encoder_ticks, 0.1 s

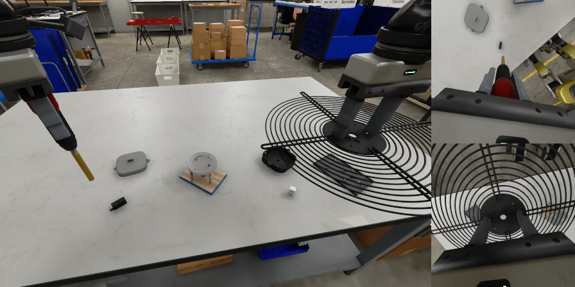R joints 106 56 -81 108 -73 108 -136, 393 -248 1033, -1 0 -100, -19 98 0, 57. L joints 135 58 -114 109 -64 96 -2, 386 266 1046, 0 0 -100, -76 -65 0, 35. Torso joints 343. Base. Head 0 40. Camera 126 0 1225, 77 0 -64, 0 -100 0
3253,2689,1125,3279,1212,3278,501,57,3579,2704,748,3286,1317,3146,2025,35,343,0,0,2048,2048,2503

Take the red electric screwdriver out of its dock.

3236,2594,1117,3206,1187,3257,517,68,3580,2705,749,3286,1318,3147,2025,25,343,0,0,2048,2047,2503
